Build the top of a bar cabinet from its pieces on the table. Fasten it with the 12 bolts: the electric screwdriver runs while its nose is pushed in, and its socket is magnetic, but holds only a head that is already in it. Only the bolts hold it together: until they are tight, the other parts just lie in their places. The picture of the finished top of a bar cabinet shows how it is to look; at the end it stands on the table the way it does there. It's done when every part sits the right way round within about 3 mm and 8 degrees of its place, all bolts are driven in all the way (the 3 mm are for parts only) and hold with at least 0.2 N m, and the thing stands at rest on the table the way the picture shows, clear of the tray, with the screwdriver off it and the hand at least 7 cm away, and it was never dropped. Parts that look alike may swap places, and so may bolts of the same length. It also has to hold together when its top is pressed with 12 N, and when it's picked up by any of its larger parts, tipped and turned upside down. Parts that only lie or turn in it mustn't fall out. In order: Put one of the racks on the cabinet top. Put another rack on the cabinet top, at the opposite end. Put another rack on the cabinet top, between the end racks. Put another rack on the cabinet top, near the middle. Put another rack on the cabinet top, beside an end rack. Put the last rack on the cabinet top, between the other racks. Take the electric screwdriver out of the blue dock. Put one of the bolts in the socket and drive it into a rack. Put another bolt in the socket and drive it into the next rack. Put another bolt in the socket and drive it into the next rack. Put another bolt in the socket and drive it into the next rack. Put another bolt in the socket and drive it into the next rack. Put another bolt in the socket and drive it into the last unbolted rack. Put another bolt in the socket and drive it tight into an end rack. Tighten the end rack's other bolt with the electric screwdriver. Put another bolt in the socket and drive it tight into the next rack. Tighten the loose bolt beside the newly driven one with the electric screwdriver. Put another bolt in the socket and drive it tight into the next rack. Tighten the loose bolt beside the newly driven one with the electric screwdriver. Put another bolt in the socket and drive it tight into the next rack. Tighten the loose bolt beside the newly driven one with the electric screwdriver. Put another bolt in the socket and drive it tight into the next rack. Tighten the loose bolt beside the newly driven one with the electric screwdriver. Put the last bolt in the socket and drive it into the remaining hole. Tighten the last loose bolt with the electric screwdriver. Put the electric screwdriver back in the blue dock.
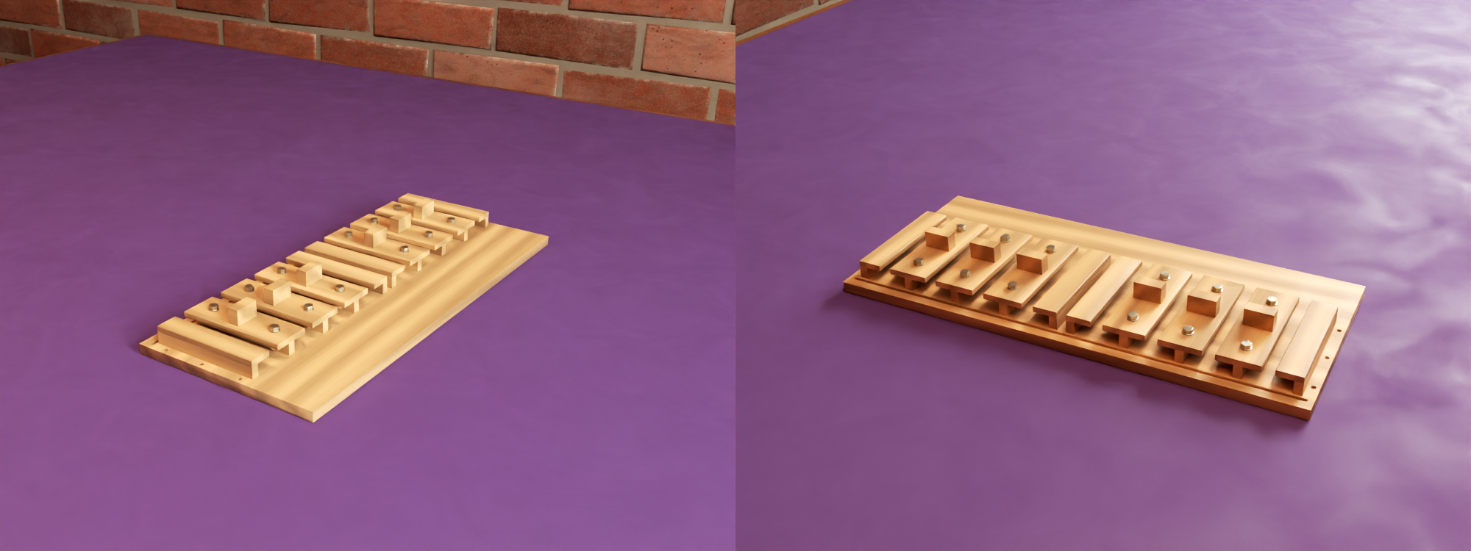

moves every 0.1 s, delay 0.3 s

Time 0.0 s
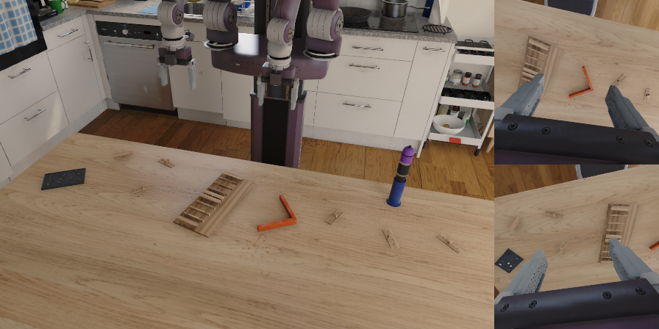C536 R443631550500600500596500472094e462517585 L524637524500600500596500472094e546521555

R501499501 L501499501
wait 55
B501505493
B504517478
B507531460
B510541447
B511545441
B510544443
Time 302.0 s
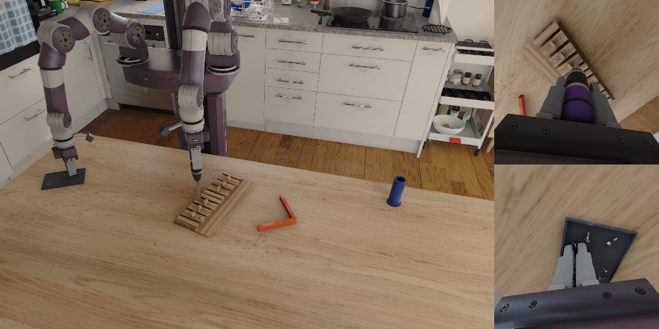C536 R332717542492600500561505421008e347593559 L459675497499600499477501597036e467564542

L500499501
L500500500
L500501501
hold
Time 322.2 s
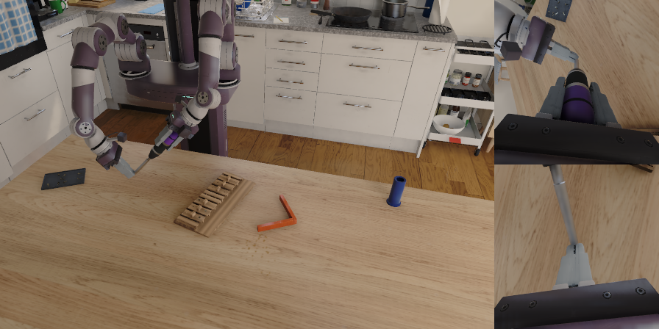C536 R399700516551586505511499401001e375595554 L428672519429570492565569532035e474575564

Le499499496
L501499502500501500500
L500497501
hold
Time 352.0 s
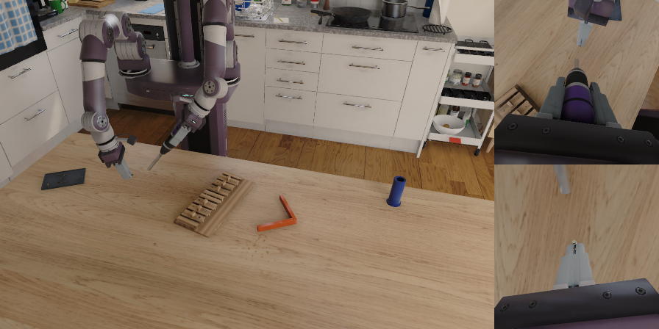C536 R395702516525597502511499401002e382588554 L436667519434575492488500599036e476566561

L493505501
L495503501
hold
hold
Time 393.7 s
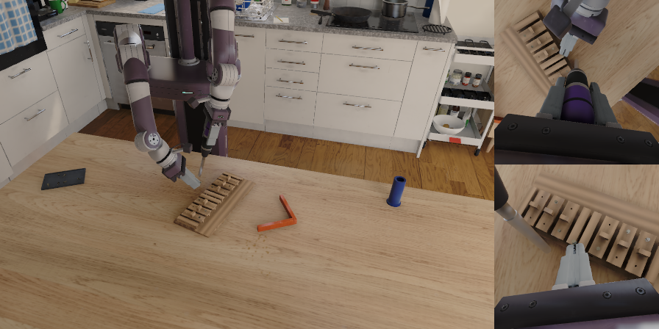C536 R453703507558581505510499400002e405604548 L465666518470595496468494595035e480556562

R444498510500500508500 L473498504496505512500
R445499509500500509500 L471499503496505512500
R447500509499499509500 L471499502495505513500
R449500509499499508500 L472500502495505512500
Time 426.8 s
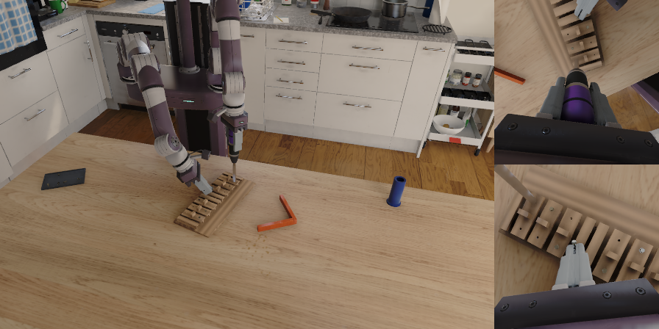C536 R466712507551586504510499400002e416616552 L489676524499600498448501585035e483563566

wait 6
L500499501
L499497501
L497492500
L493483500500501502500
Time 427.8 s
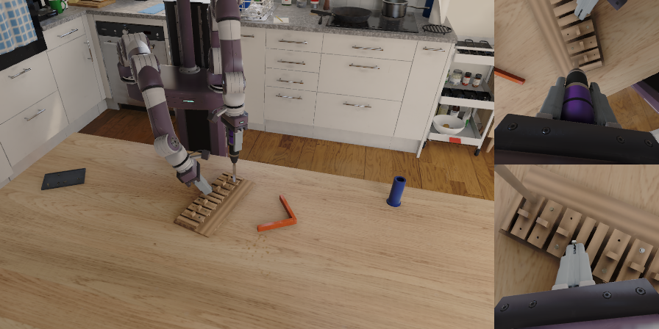C536 R466712507551586504510499400002e416616552 L489676524499600498448501585035e483563566

L487478499500503505500
L482481499499504507500
R498504501 L481487499499505508500
R499502501 L482492499499504507500
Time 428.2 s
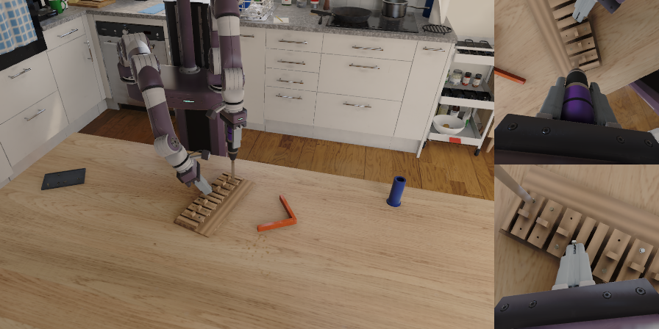C536 R466712507551586505510499400002e416616552 L487671524496600499449499586035e482561570

R495495501 L482494498498504507500
R489486502 L481494499498504508500
R480479502 L479494500498505509500
R473481504 L476494500497506510500
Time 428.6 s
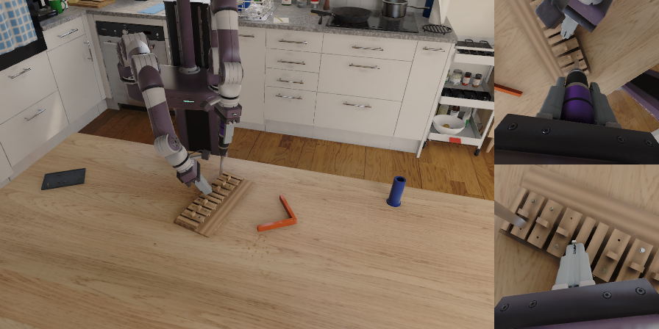C536 R466711507550586504510500400002e416615552 L479668523485599498455495589035e481560572

R465485505 L474495500497506511500
R458490505 L473496499496506511500
R453494505 L472496498496506511500
R450499505500499500500 L471497498496506511500
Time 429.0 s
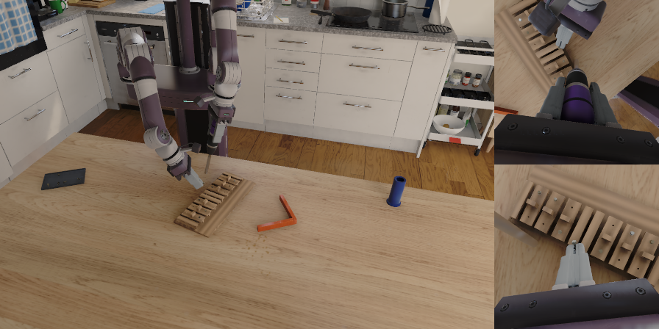C536 R455704508550586504509499400002e409606552 L469667523472596497463492593035e480560572

R448500506 L471498498496506512500
R447498508 L471498498495506512500
R447498509 L470498498495506513500
R447499509501499500500 L469499499494506513500e497507490
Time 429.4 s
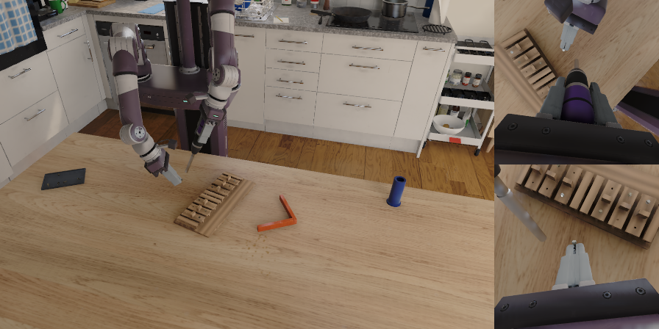C536 R435703509551586504510498401002e397601552 L458666522457590495473492596035e480562570

R449499509 L468500499494505512500
R451500509 L468502499495505511500
R457501509 L469504499495504510500
R464501506 L472506498495503509500
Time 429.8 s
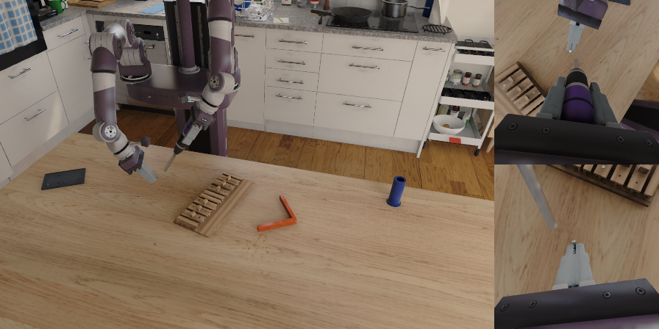C536 R413702513551586504511499401002e384598553 L445667521441581493482496598035e478565567

R473501505 L477506499496503507500
R481500503 L483506500498502505500
R489500502 L488505500499501503500
L492504501
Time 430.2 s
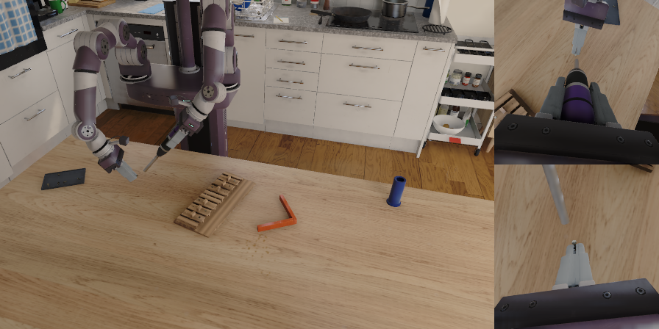C536 R398703515551586505511499401002e375598554 L433670520432573492488500599035e475570563

L496502501
hold
R500499502 L500499501
hold
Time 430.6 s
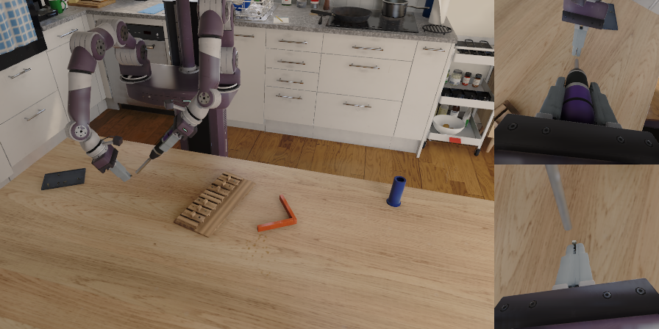C536 R395703515551586505511499401002e373598554 L429672520430571492489500599035e473573561

R500499501
L500498501
hold
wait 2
R500498501 L500498501
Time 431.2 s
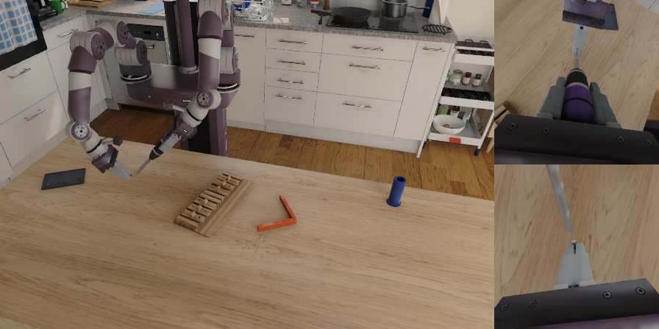C536 R395703515551586505511499401002e373598554 L429673520430571492489500599035e473573561

L500497501
Re500504503 Le501503506
hold
Re501506505 L500498501499500501500e501508510
R500498500 L500498501
R500501501e500507504 Le501507507
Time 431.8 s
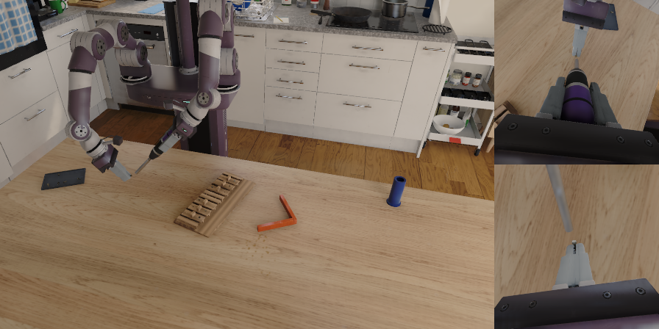C536 R395703515551586505511500401002e373599555 L428672520430571492489500599035e474574563

L500498500
hold
R500498501
hold
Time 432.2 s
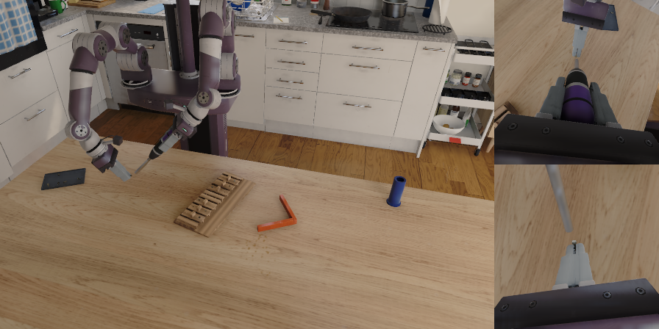C536 R395703515551586505511499401002e373601557 L428673520430571492489501599035e474576566

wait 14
R505499503
R510498505
R510497504
R505495502
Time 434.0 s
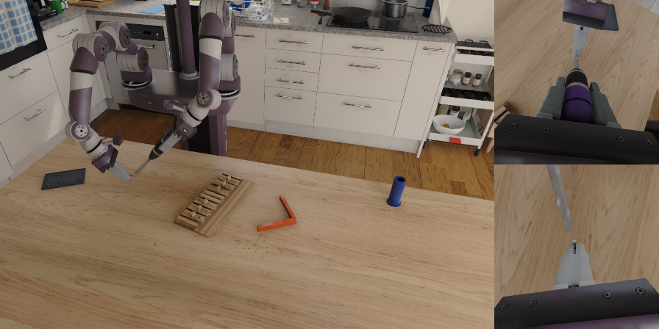C536 R395703515551586505511499401002e374600557 L428673520430570492489501599035e474576566

R502496501
R502496501
R503498502
R503500502
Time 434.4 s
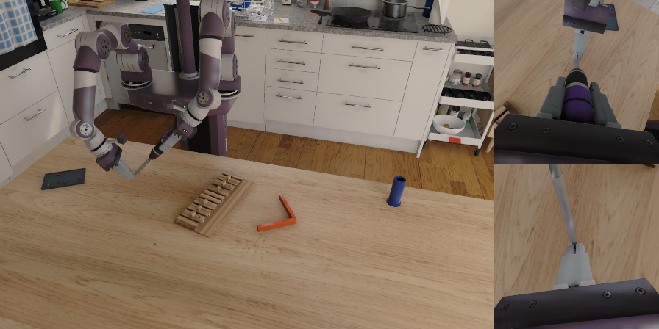C536 R398702516551586505511499401002e376599557 L429672520430570492489501599035e474576566

R502499503
R500498503
R499496502
R498496501
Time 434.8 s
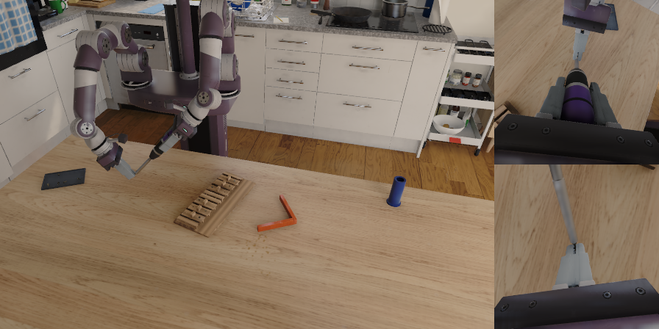C536 R399702517550586505511499401002e376598557 L429672520430571492489501599035e474576566

R499497499
R501498497
R502499498
R503500500
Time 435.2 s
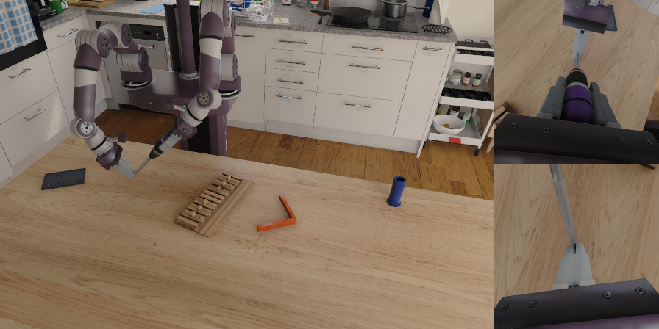C536 R398701517550586505511499401002e376598558 L428672520429570492490500599035e474576565

R502500502
R501499503
R500498504
R499497503
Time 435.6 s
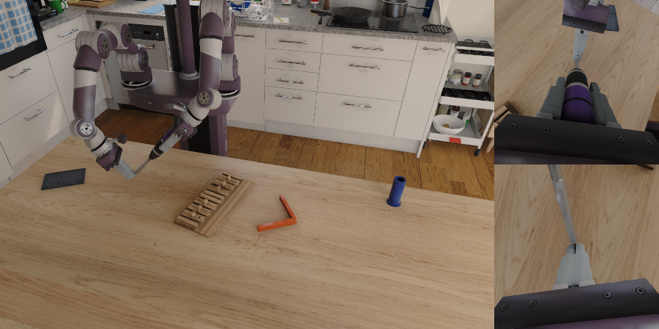C536 R399701516550586505511500401002e376599557 L429672520430571491488501599035e474576566

hold
R499497500
R500498500 L500499501495504499500
R502498501 L500500501490510498500
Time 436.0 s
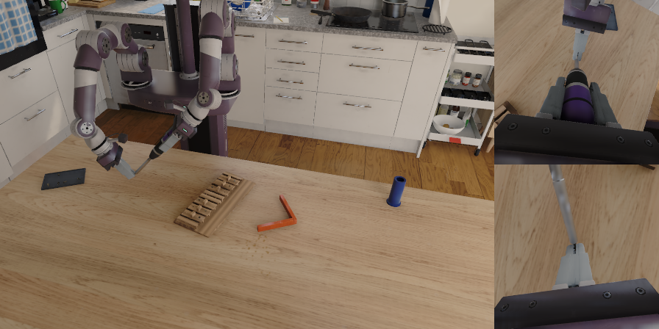C536 R399701517550586505511499401002e376598558 L429672520429570492489500599035e474576566

L500500501487513498500
L500499501486514498500e499499497
L499499501486514498500
L499500501486514498500
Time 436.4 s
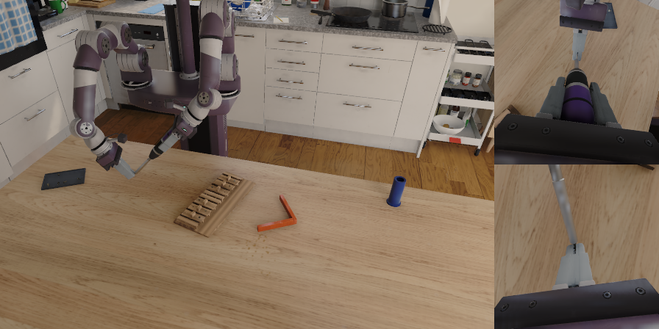C536 R399701517550586505511499401002e376598557 L429672520429570492498510600035e474577566

L499501501486514498500
L500499501486514498500e499499498
L500499501486514498500
L500499501486514498500
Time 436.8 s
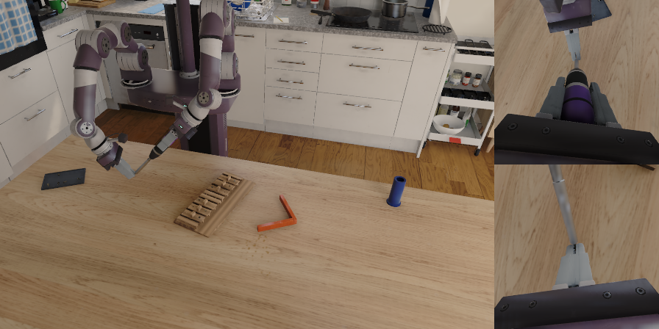C536 R399701516550586505511499401002e376598557 L429672520429570492519530594035e474577566

L500500501486514498500
L500498501486513498500e499499500
Re500504502 L500498501491509498500
L500499501496504499500e499499498
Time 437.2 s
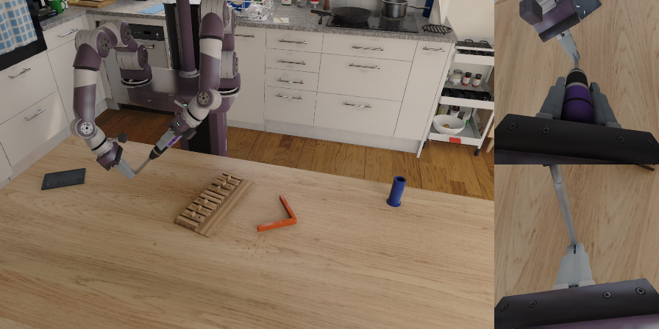C536 R399701516550586505511499401001e376598557 L429672520429570492538547580035e474577566

hold
hold
hold
hold
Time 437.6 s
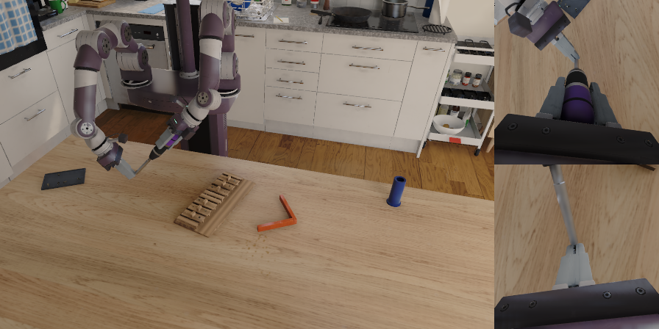C536 R399701516551586505511499401002e376598557 L428672520429570492547555569035e474576566

hold
L501499501496504499500
L501499501491509499500e499498497
L500499501488511498500
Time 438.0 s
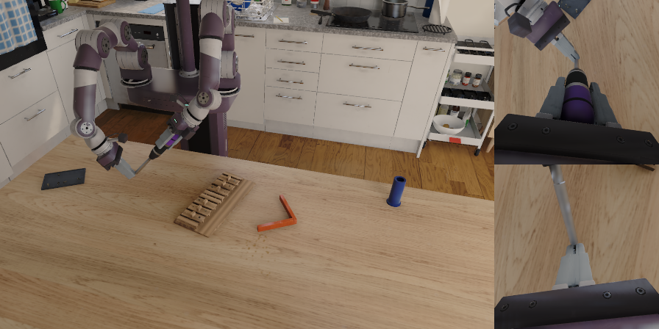C536 R399701516550586505511499401002e376598557 L428672520429570492547555569035e474576566

L500498501488512498500
L500499501488512498500
L500498501487512498500e499498497
Re500503500 L500498501487512498500
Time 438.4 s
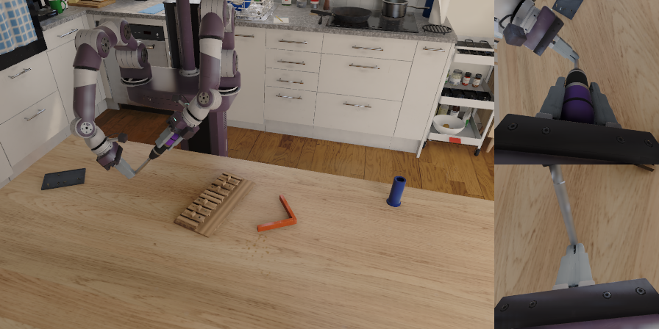C536 R399701516550586505511499401001e376597557 L429672519429570492557563553035e474576566

L500499501487512498500e499499499
R500499501 L501499501488512498500
L501497500488512498500e499496495
L500500501492508498500
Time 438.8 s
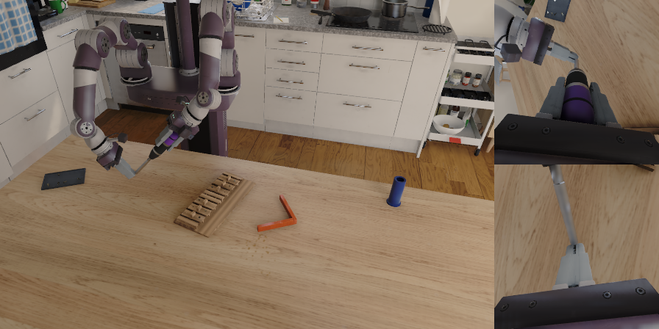C536 R399701517551586505511500401002e376598557 L428673520430571492566569529035e474576566

hold
R500500501 L500499501499500500500
hold
hold
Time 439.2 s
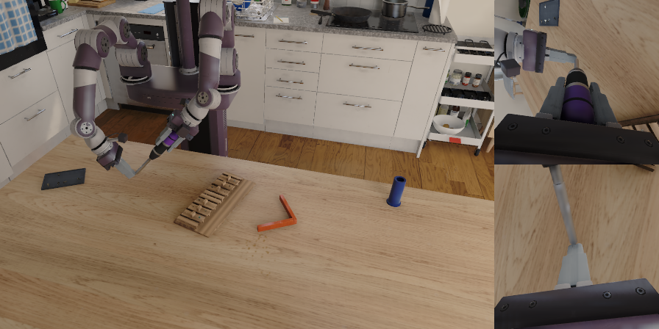C536 R399701516551586505511500401000e376597556 L428672519431572492570570513035e474575565

R500499501 L500498501
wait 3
R500499501500500500514
R500499501500500500511
hold
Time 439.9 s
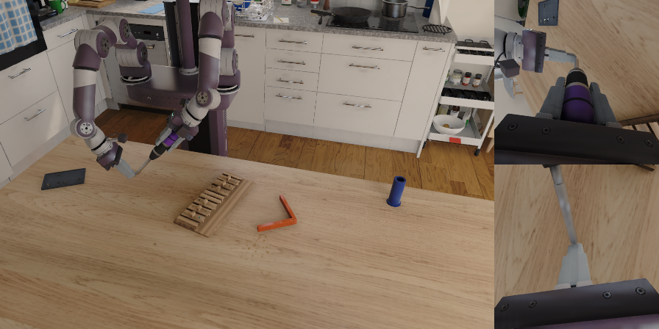C536 R399701516551586505511499401000e376597556 L428672519431571492570570513035e474575565

hold
hold
R497502501
R494506501
R492508501 L500498501500500500500
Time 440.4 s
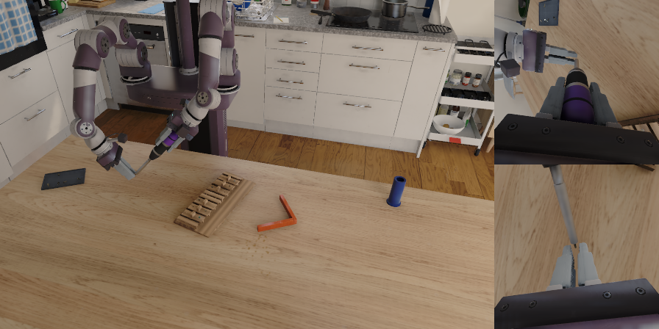C536 R399701516551586505511500401011e376597556 L428672519430571492570570513035e474575565

R492507500
R494504500
hold
hold
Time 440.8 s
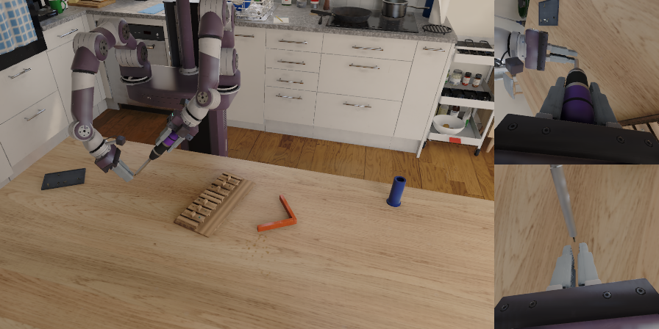C536 R396704516551586505511500401011e374600555 L428672519431572492570570513035e474575565

hold
hold
hold
hold
hold
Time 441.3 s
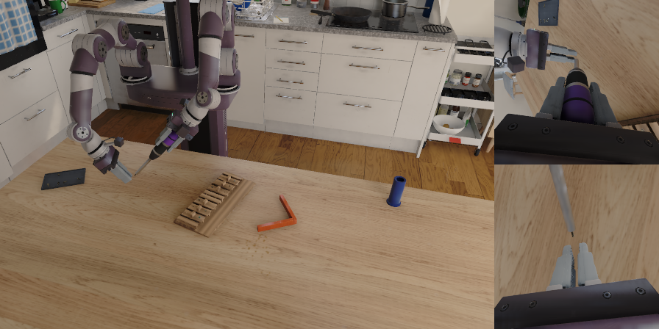C536 R396705516551586505511500401011e373600555 L428672519431571492570570513035e474575565

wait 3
R500499501500500500503
R496499501497497501500 L501498502501499500500
R489499502493493502495 L503497502502498499500
R477499502488486504500 L507496502504496498500
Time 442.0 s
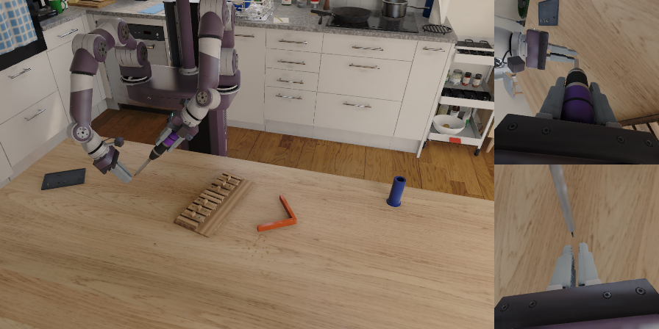C536 R396705516551586505511500401011e373600555 L428672519431571492570570513035e474575565

R464499502482478507500 L510495503506493497500
R456498502478472510500 L512494504509491496500e502487499
R453498502476469512500 L515493505511488495500
R452497502477467514500 L517492505512486495500
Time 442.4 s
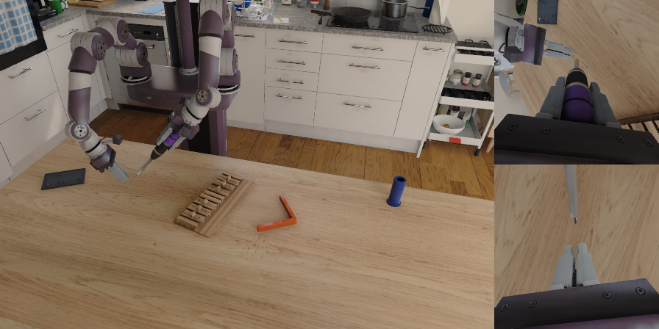C536 R389705516546589501526488404009e370598558 L431672520433574492571567520035e474573566

R453498505479466515500 L518493507512485494500
R454496506480466516500 L518492507512485493500
R454498507481466517500 L518493506512484493500
R453499507482466519500 L518494506511483494500
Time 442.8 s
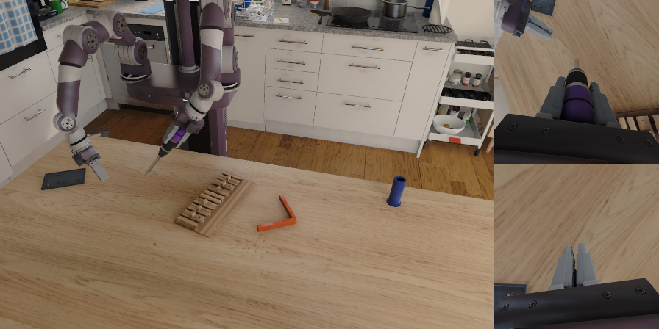C536 R369704517533594489568468434009e363594564 L437669521440580493570557543035e475567568

R453499507484466521500 L518494506511483494500
R455501507487470520500 L518494506510483493500
R457505507490475517500 L518495506510483493500
R461510506493482512500 L518496506509483493500
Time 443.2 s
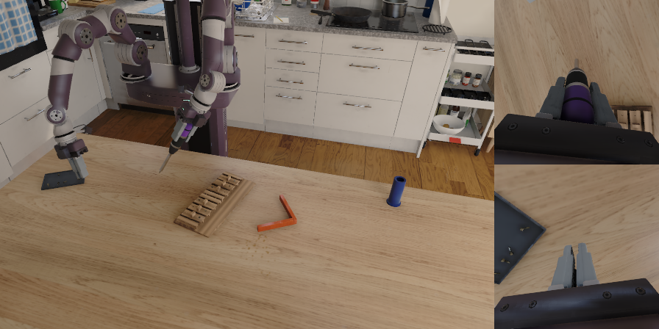C536 R349704520518595475596477484009e358593572 L445667524450586494562541567035e476562570

R467514505496490507500 L518496505509482493500
R475515505 L517495505508482493500
R484512504499500502500 L518495506508482493500
R492507503 L518496506507481493500e500496508
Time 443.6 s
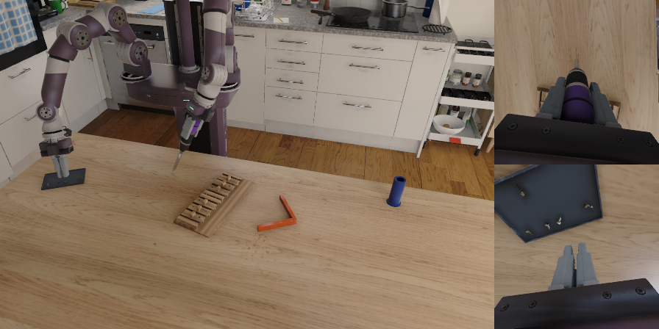C536 R332707522508594467598498518009e352599576 L452666526461592495546525585035e477558573

R497502502500500501500 L518497506507481492500
L517496506506481492500
L516496505505481493500
L516497505505481493500
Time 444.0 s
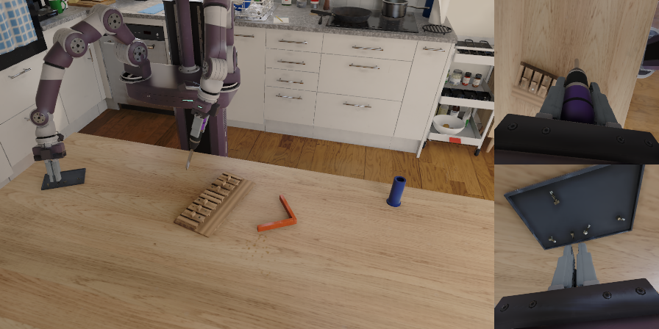C536 R326711523507594466598500520009e349603577 L460664528472596496523510597035e477556575

L516497506504481492500
L516498506504481492500
L516498506503481492500
L517501506502483493500
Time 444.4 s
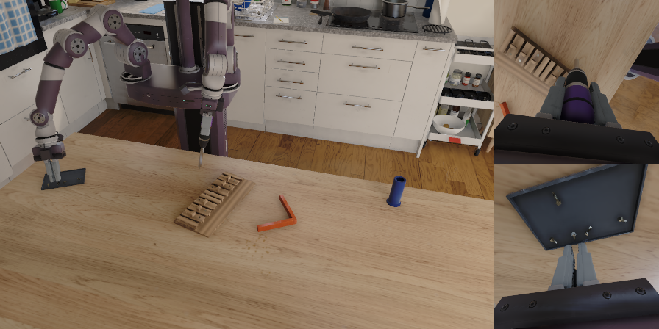C536 R326711523507594467598500520009e349603577 L466663530483599498496502600035e477554577

L516503505502485494500
L515505505501489496500
L513505504500492497500
L510505504500495498500
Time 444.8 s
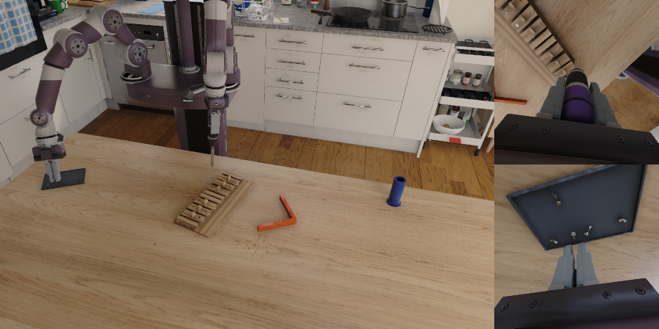C536 R326711523507594467598500520009e349603577 L473664532495600499470500595035e477554578

L507504503
L504502502
hold
L501498501
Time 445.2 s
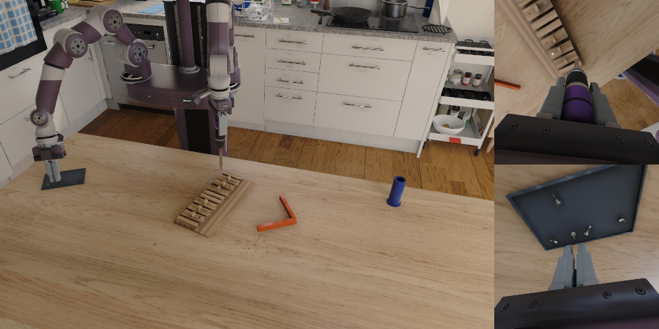C536 R326711523507594467598500520009e349603577 L478667533499600499460500592035e478555576

L501498501500500499500
hold
hold
hold
